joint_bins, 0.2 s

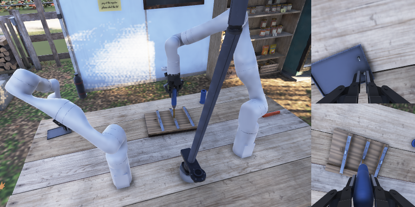R joints 19 27 -29 91 14 66 -39, 415 -54 983, -1 -1 -100, 21 -98 1, 32. L joints -58 60 -47 79 47 60 14, 524 647 797, 0 0 -100, -21 -98 0, 11. Camera -545 268 1596, 81 -17 -56, -24 -97 -5

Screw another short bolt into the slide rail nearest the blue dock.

128 128 128 128 128 128 128 66 130 126 134 128 123 125 104 27
